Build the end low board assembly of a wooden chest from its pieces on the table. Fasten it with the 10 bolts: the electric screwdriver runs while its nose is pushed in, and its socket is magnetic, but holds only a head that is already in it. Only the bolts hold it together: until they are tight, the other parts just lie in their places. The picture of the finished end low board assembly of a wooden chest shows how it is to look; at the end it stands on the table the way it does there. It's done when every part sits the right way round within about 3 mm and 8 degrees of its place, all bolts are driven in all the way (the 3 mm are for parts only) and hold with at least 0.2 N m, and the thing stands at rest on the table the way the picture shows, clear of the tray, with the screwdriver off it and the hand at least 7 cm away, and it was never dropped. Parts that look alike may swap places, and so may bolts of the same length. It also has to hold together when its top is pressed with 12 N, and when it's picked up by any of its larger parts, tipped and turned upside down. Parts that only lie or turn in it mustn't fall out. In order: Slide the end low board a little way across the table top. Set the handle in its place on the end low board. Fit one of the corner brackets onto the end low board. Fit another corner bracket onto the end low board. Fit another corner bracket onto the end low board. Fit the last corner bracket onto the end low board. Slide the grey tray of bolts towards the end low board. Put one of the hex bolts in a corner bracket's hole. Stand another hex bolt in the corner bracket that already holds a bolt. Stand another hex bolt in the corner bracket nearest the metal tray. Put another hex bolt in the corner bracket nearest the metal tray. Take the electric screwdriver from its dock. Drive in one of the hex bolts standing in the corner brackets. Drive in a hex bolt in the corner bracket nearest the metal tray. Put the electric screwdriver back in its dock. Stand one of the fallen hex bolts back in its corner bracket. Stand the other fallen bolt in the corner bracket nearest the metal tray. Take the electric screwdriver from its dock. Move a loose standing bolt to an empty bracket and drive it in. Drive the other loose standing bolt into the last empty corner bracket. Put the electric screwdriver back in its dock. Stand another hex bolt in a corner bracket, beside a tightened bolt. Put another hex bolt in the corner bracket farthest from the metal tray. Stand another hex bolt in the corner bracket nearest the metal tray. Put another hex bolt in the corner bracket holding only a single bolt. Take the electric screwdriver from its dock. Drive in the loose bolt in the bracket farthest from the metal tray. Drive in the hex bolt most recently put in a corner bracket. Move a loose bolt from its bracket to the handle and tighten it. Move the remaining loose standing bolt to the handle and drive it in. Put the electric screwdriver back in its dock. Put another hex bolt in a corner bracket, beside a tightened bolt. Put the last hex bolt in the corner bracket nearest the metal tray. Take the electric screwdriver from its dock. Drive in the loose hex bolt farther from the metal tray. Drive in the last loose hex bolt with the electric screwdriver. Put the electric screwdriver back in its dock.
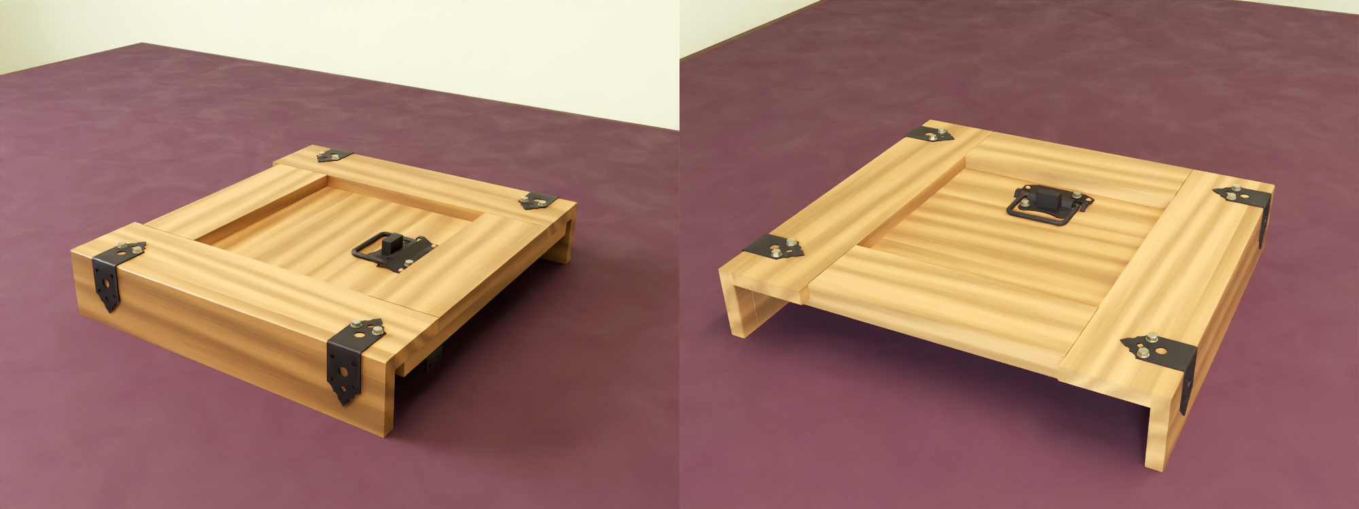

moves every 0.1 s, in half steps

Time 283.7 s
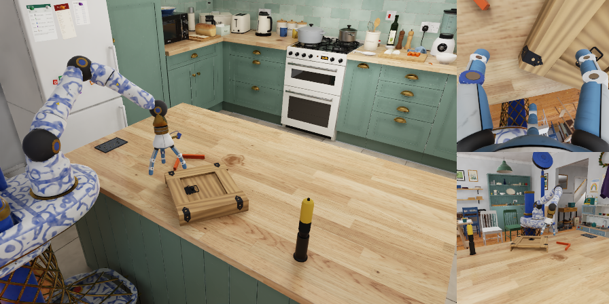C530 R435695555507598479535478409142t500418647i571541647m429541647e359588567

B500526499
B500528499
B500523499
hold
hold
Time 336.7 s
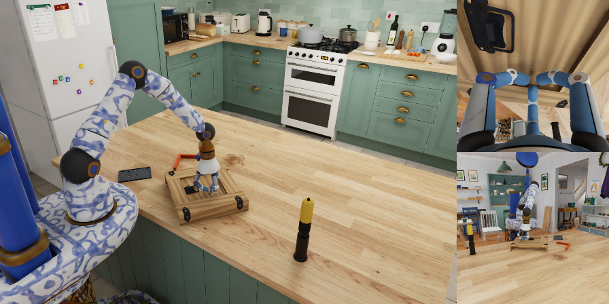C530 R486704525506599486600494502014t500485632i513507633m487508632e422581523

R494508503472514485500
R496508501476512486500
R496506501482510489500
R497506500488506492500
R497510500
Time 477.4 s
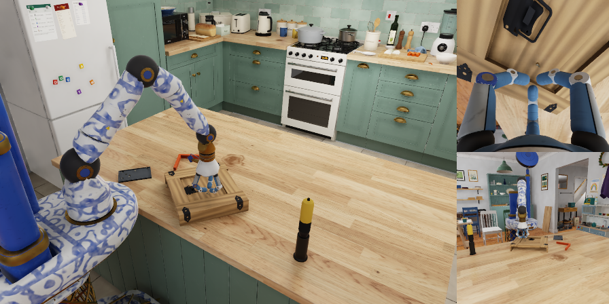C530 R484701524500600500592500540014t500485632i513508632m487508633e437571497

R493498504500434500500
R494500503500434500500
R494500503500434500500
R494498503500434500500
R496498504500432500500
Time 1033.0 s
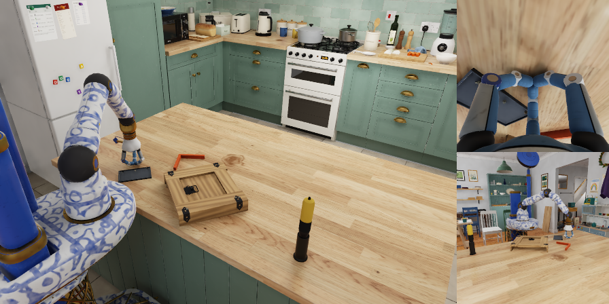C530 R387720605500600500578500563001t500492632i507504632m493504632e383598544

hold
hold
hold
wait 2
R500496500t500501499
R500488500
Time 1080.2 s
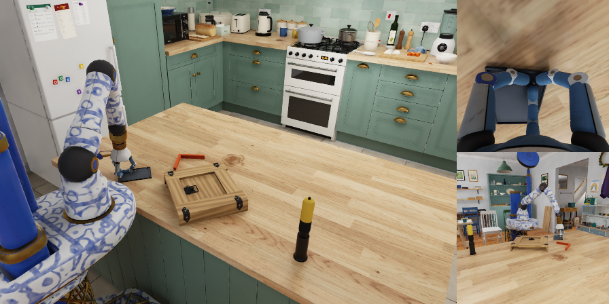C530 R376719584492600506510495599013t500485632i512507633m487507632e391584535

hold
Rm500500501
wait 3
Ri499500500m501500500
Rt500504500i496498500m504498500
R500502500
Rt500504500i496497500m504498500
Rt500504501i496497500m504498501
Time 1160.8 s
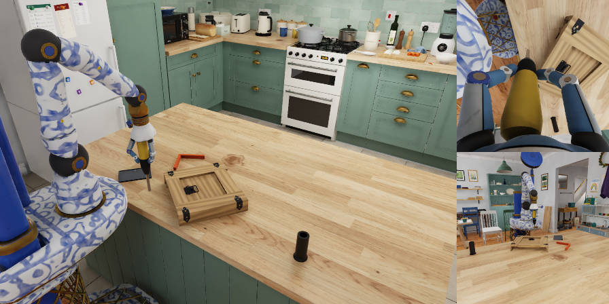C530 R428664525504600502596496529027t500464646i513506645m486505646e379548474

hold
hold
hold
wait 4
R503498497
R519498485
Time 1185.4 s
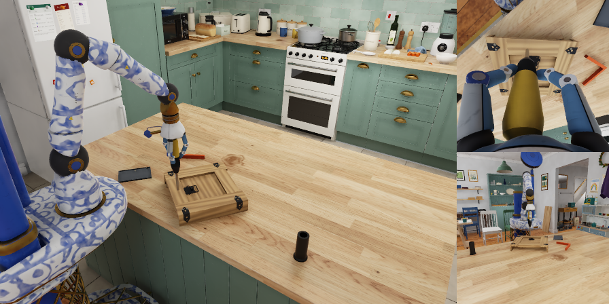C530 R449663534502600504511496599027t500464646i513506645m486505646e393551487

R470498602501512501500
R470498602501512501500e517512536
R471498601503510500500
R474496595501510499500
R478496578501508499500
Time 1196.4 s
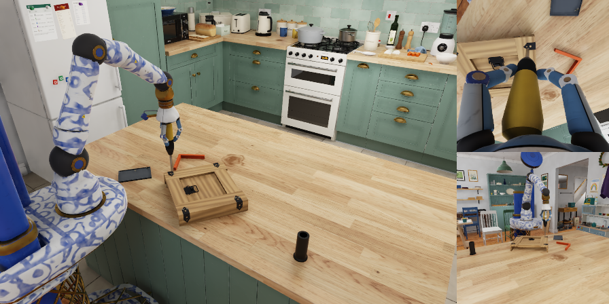C530 R440663566502600504523496597027t500464646i513506645m487505646e398556502

hold
hold
hold
hold
hold
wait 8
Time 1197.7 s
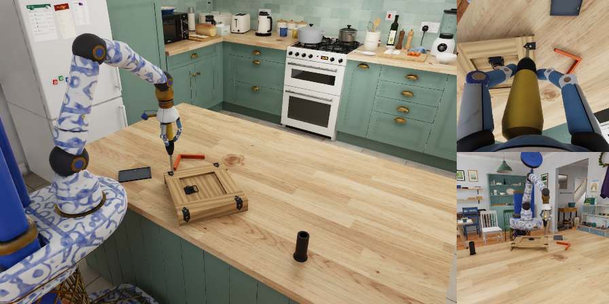C530 R440663566502600504523496597027t500464646i513506645m487505646e398556502

hold
hold
hold
hold
hold
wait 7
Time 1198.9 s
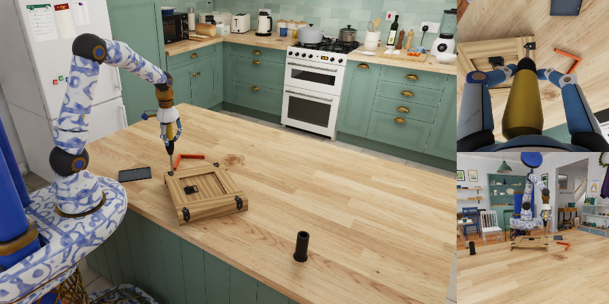C530 R440663566502600504523496597027t500464646i513506645m487505646e398556502

hold
hold
hold
hold
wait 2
R512498486500506500500
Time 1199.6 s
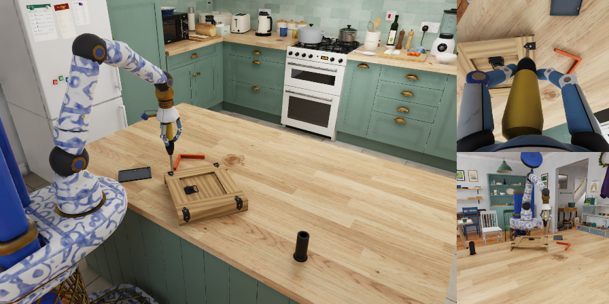C530 R440663566502600504523496597027t500464646i513506645m487505646e398556502

R528498468500512500500
R546496446500520500500m524476477
R560494430500524500500
R565496426499526499500
R563500427497526500500
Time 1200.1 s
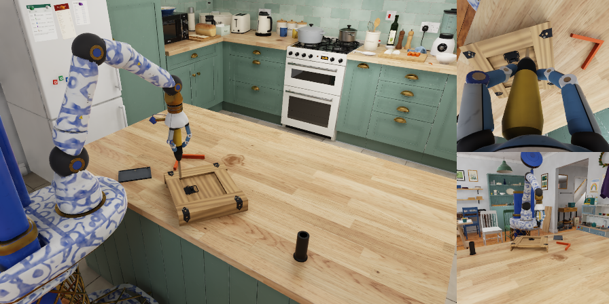C530 R452663553503600504538495593027t500464646i513506645m487505646e400555497

R553500440497522500500
R540498455499516499500
R522496474
R509496489500504500500
hold
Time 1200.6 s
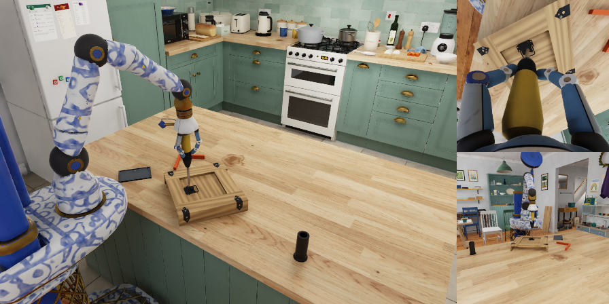C530 R463664541503600503551496586027t500464646i513506645m487505646e403555495

hold
R499498501
hold
hold
hold
hold
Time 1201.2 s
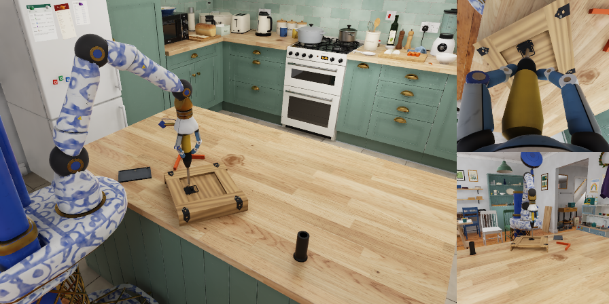C530 R463664541503600503552496586027t500464646i513506645m487505646e403556496

hold
Rt500538482
hold
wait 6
R494498500
R486504500
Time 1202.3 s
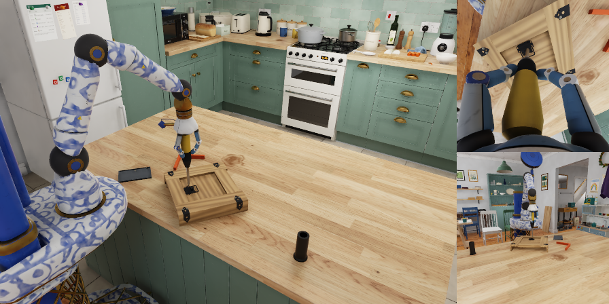C530 R462664541503600503551496586027t500464646i513506645m487505646e403555495

R479508501
R480510502
R484510504
R491510503
R496506501
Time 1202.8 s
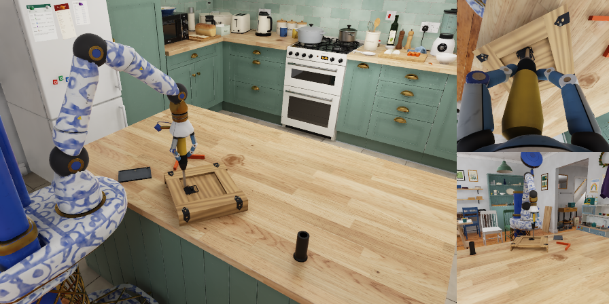C530 R459668542503600503552496586027t500464646i513506645m487505646e402555496

hold
R499498499
hold
hold
hold
hold
hold
hold
Rm525476476
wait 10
R501496499
hold
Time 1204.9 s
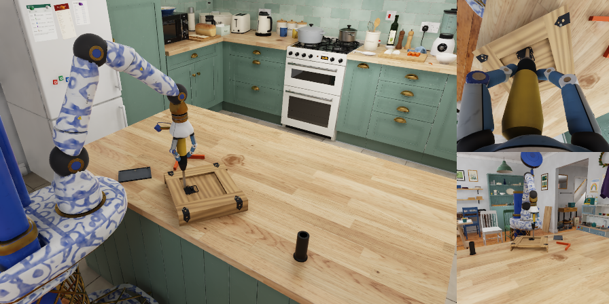C530 R458668542503600503551496586027t500464646i513506645m487505646e402555496

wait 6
R500498500
R500500500
R500502500
R499502499
R499502499
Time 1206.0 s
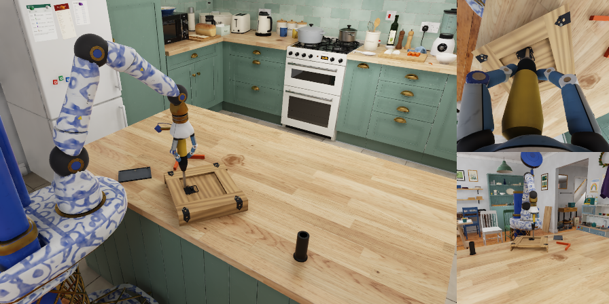C530 R459669542503600503551496586027t500464646i513506645m487505646e402555496

R499502499
R500502500
R500502500
hold
R500496500
hold
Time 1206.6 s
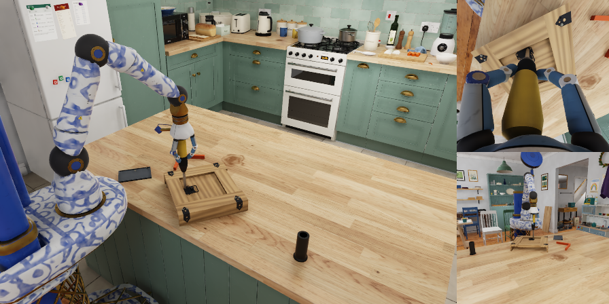C530 R459670542503600503551496586027t500464646i513506645m487505646e403556497

hold
R499498499
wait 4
R500500500
R500502500
R500504500
hold
R500504500
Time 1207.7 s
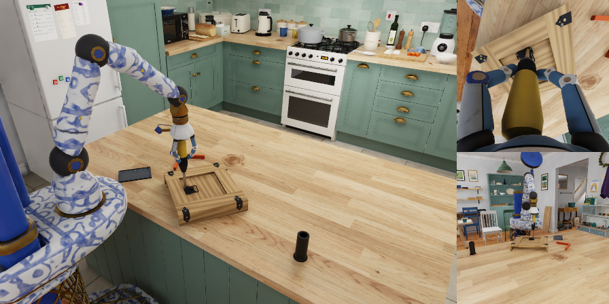C530 R459670542503600503551496586027t500464646i513506645m487505646e403556497

hold
R499502501
R499504501
R497504500
hold
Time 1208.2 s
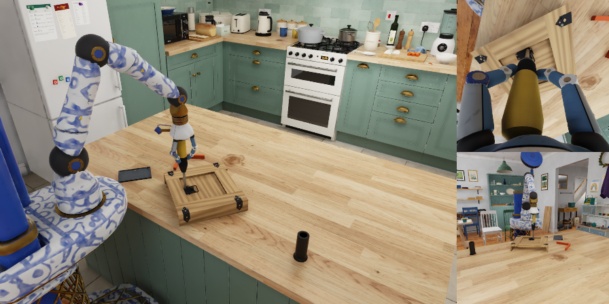C530 R458670542503600502551496586027t500464646i513506645m487505646e403556497

R500502497
R500504497
R501504499
hold
R501504501
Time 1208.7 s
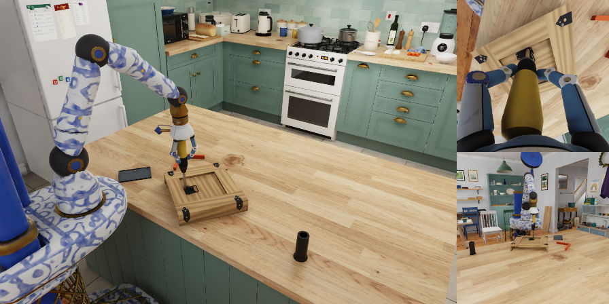C530 R459670541503600503551496586027t500464646i513506645m487505646e403556497

R501504501
Ri480475480
R499504501
hold
R500504500
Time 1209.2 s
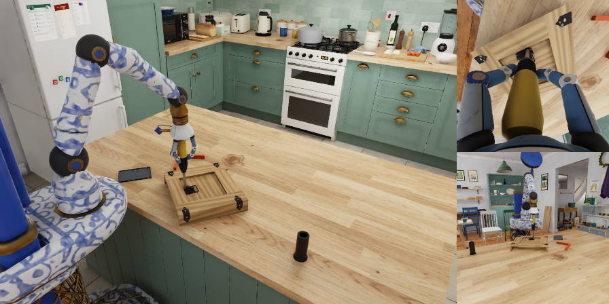C530 R459671542503600502551496586027t500464646i513506645m487505646e403556497

hold
hold
R500504500
hold
hold
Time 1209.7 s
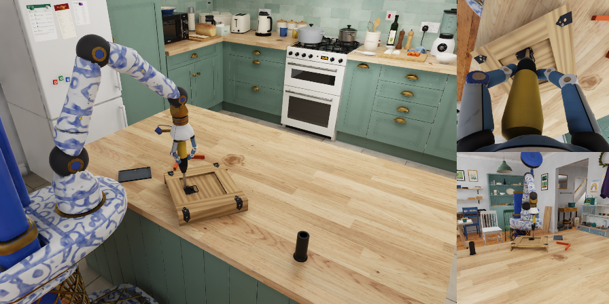C530 R459671542503600502551496586027t500464646i513506645m487505646e403556497

R500504500
hold
hold
R500504500
hold
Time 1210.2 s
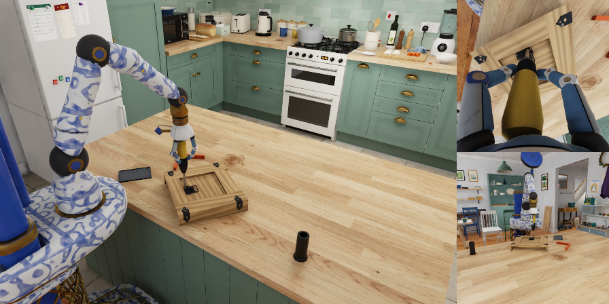C530 R459671542503600502551496586027t500464646i513506645m487505646e403556497

R500504500
hold
R500506500
Ri473480479m517472479
R499504501i469483478m513472480
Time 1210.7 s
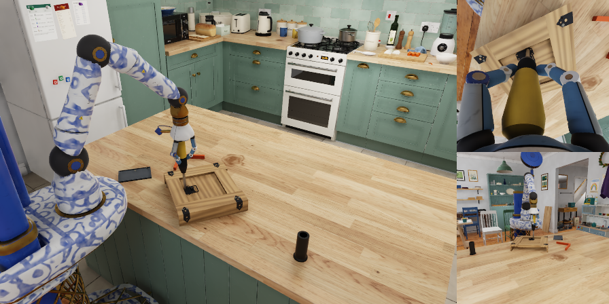C530 R459671542503600502551496586028t500464646i520502646m494507645e404556497

Ri470481478
hold
hold
Ri472480478m517472479
hold
Ri471480478
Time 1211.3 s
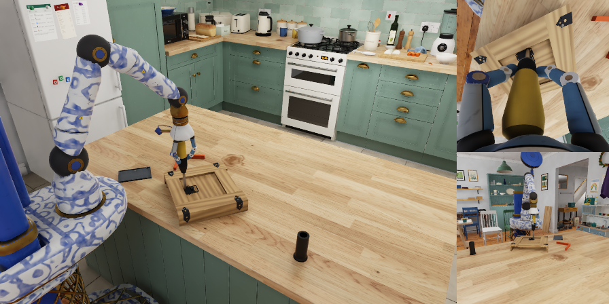C530 R459671542503600502551496586028t500464646i518503645m492507645e404556497

Rm517472479
Ri471481477
hold
hold
hold
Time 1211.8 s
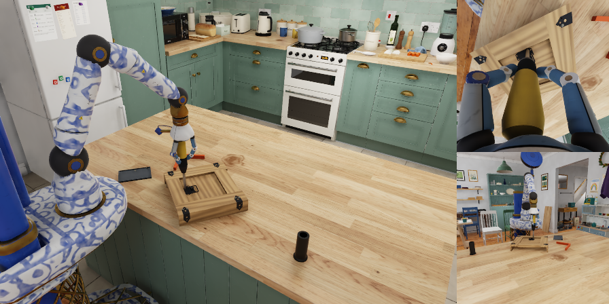C530 R459671542503600502551496586027t500464646i517504645m491507646e404556497

hold
Ri471480477
hold
Rm517472479
Rm518472479
Ri472480477
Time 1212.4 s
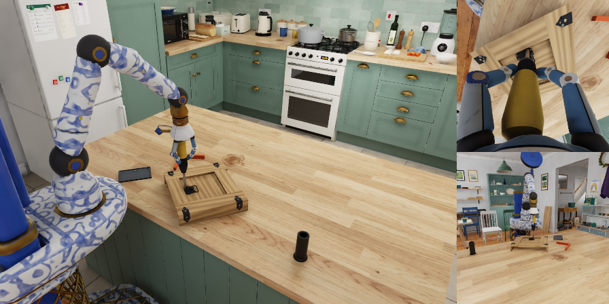C530 R459671542503600502551496586027t500464646i515505645m489506646e404556497

hold
Ri472480477
hold
hold
hold
hold
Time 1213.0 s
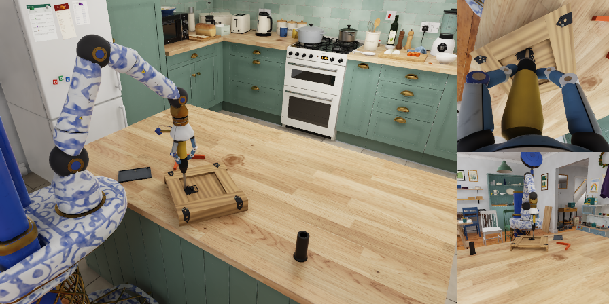C530 R459671542503600502551496586027t500464646i515505645m489506646e404556497

hold
hold
hold
hold
hold
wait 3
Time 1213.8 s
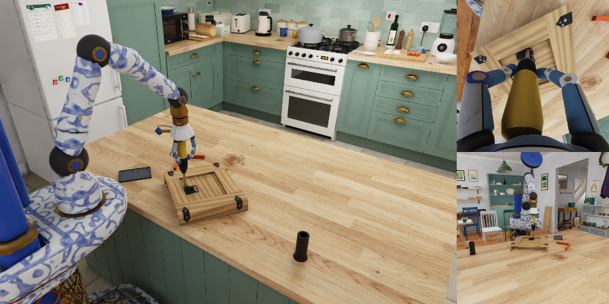C530 R459671542503600502551496586027t500464646i515505645m489506646e404556497

Rm519472479
hold
hold
hold
R500502500i472480477
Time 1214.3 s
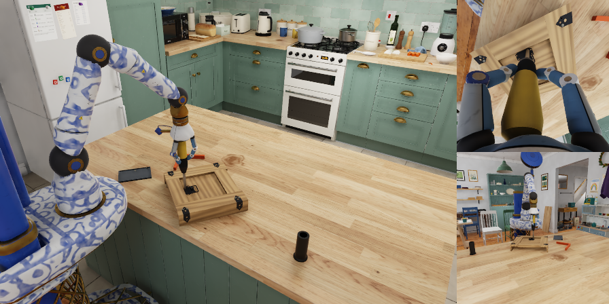C530 R459671542503600502551496586027t500464646i514505645m488506646e404556497

R500496500
R500492500
R501490499
R501488499
R500482500m521473478
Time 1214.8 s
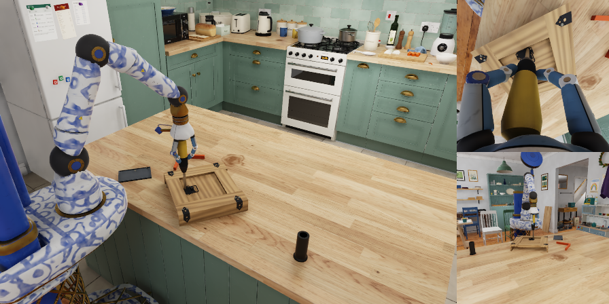C530 R459670542503600503551496586027t500464646i513506645m487506647e403556497

R500480500
R499484499i475479477
R500486500
R499486499m523473477
R499486499
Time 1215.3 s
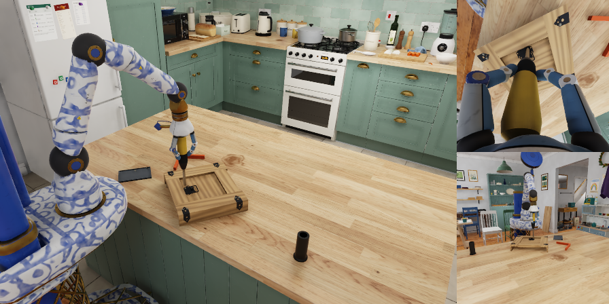C530 R459666541503600503551496586027t500464646i512506645m486506647e401555495

R499486499
R501486501
R505486506i476479477
R515490516
R531496534
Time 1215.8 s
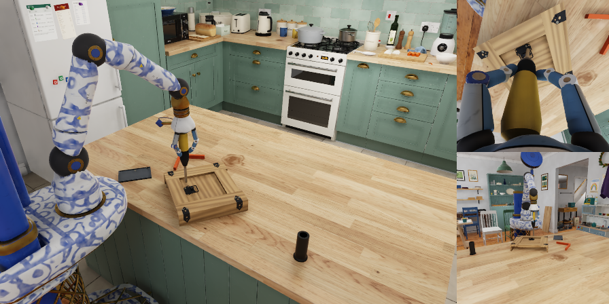C530 R461663544503600503552496586027t500464646i512506645m486506647e401555495

R549498550i476478478
R560498564
R563498573
R563500576m523474477
R565500576i477478478
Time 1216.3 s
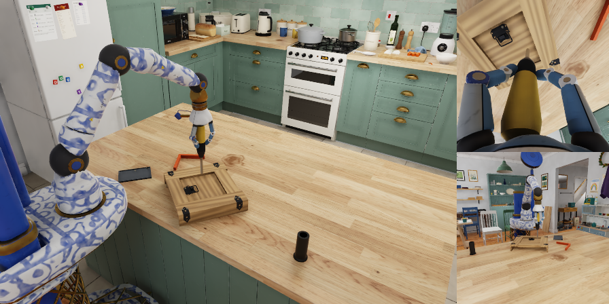C530 R477664562502600502552497586027t500464646i512506645m486506647e414565508

R570500575
R568500573
R564498569
R555496561
R544496550
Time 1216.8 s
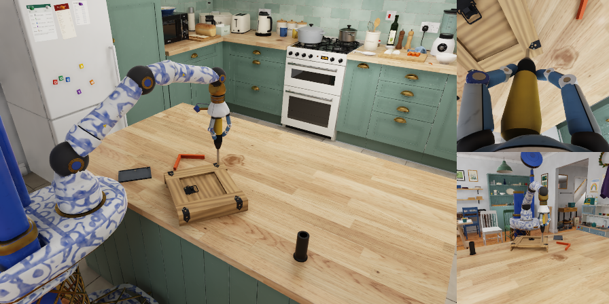C530 R493664580503600502552497586027t500464646i512506645m486506647e428585521

R529496534
R514496515
hold
hold
hold
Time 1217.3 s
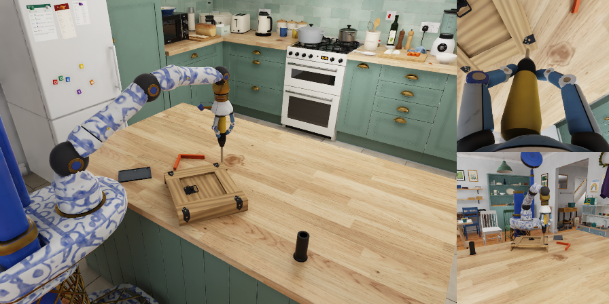C530 R496664583503600503552496586027t500464646i512506645m486506647e431593524

Ri478478479
hold
hold
hold
Ri478477479
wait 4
R494498500
R486500500
